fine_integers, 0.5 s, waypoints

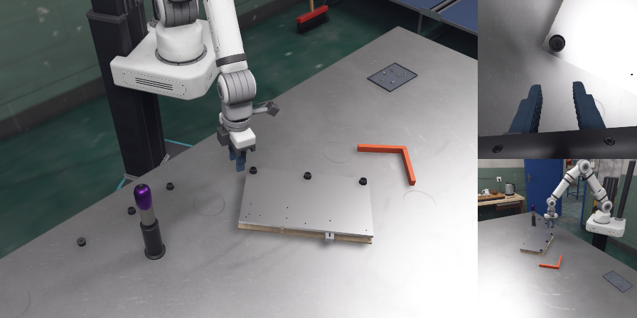R 375 -390 844, 0 0 -100, 66 -75 0, 33. Base. Camera 628 -1152 1651, -22 67 -71, 95 31 0
37510,-39034,84437,29349,11148,44,3253,0,0,0

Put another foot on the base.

21807,-51607,84181,30820,6185,63,3253,20,-1,0
